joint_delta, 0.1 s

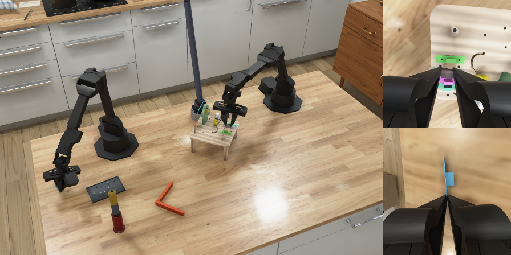R joints -51 6 128 -13 32 -55, 270 -764 17, 7 -27 -96, -25 93 -28, 0. L joints 63 28 65 1 86 21, 281 24 141, -1 -2 -100, -67 -74 2, 17. Camera 1589 -671 1310, -73 28 -63, 37 93 -1

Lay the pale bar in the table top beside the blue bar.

R500500500500500500501 L503506506500490503495
